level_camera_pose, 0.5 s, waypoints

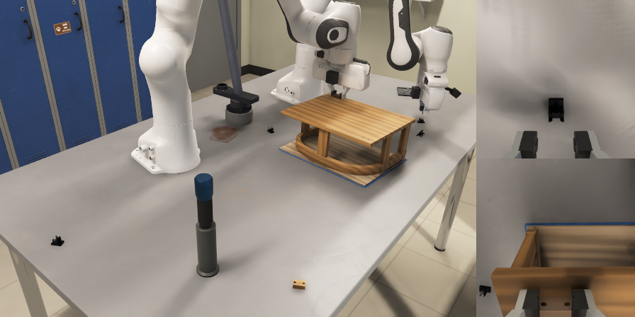R 325 473 1325, 1 100 0, 67 -1 -74, 23. L 664 571 1423, 0 100 0, -11 0 -99, 28. Camera 620, 0 47 88, 100 0 0
R581618581501600500567499426023 L666643606500600500489500401028

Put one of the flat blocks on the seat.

R581618581501600500567499426033 L666644606
